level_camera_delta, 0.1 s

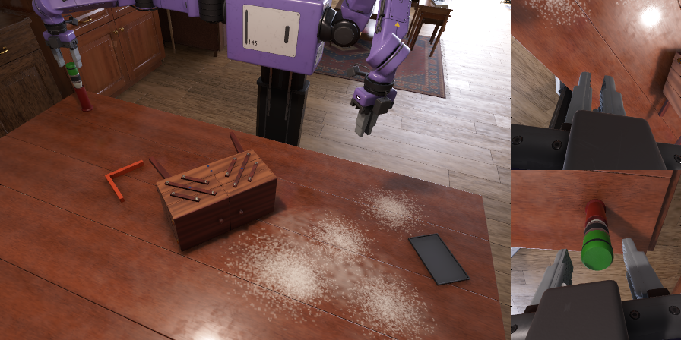R -708 577 1191, -1 100 -1, -99 -1 11, 60. L 310 512 709, 0 100 0, -94 0 -34, 14. Base. Camera 785, 2 69 73, 100 -3 0

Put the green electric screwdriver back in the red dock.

R500471500500500500500 L500500500 B500500500
